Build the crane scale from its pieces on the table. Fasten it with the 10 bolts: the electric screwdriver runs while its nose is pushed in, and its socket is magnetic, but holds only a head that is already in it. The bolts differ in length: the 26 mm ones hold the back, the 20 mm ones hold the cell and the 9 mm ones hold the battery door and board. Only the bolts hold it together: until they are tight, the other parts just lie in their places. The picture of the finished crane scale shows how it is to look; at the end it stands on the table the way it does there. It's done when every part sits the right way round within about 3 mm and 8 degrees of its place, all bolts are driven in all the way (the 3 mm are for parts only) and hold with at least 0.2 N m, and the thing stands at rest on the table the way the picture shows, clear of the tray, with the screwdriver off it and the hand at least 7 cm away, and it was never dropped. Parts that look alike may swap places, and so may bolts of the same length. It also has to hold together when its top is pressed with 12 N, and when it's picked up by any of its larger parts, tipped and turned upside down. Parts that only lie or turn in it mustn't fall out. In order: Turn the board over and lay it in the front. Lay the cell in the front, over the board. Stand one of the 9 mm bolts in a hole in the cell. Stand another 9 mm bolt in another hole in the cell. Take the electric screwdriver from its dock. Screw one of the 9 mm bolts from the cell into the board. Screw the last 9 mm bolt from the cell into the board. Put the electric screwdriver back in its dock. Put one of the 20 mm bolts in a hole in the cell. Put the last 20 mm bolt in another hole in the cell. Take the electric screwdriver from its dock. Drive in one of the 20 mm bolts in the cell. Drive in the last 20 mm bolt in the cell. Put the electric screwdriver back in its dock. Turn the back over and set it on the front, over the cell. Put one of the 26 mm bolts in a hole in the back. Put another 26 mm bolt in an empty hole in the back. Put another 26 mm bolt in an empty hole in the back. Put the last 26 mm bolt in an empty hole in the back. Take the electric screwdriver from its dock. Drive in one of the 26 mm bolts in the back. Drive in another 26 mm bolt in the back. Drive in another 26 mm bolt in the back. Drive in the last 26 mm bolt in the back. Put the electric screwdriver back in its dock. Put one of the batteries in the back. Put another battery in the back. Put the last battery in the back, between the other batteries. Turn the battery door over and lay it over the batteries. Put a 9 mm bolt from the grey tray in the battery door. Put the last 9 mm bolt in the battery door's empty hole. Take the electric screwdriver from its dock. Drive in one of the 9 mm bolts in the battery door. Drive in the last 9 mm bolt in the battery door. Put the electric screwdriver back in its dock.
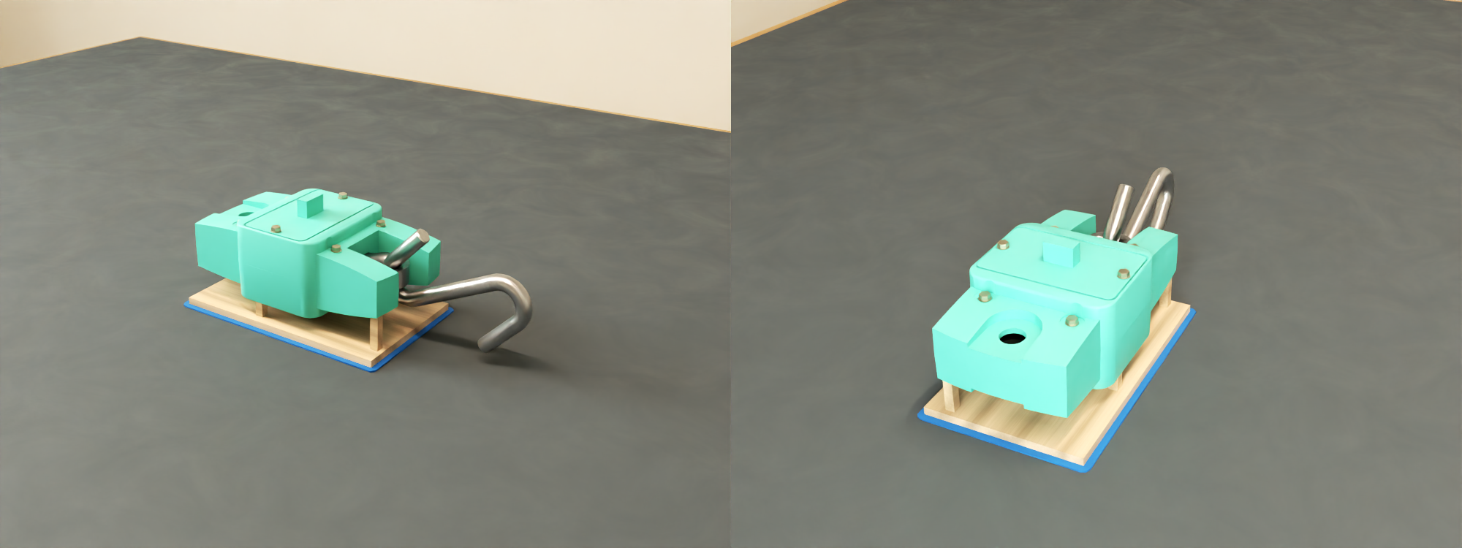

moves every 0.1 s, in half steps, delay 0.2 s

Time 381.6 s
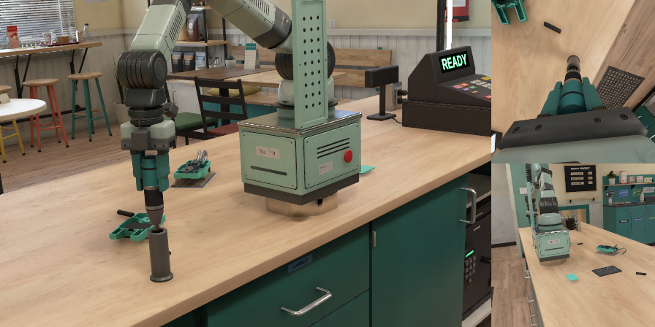C515 R452591551500600500597500475036e480489614

R500516500
R500512500
R500508500
R499504502
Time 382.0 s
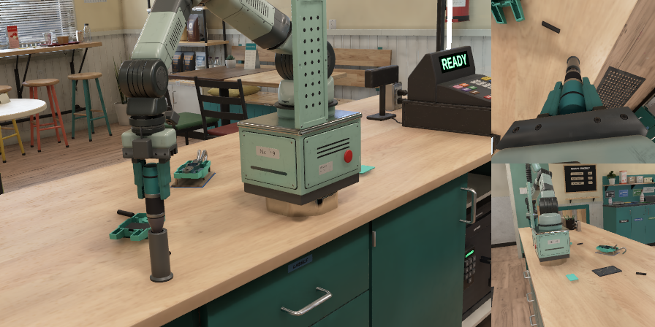C515 R453595551500600500597500475036e479491613

R499502502
R499502502
hold
hold
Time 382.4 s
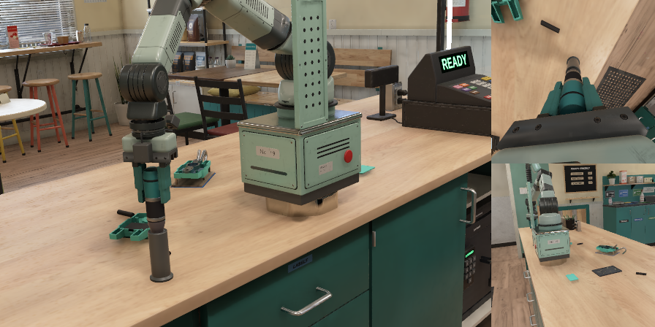C515 R453597551500600500597500475036e478491613

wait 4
R499502502500500500520
hold
hold
R500502500502500501500
